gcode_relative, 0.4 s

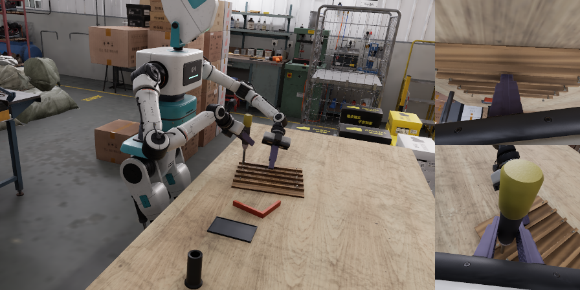R 424 1 150, 41 68 -61, 86 -52 0, 30. L 531 54 27, 5 -74 -67, 96 23 -18, 0. Base. Camera 757 -1478 678, -29 89 -35, 94 33 7

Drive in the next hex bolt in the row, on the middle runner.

T1 G91 G1 X-0.3 Y-9.0 Z2.3 A0.0 B0.0 C0.0 S0.0
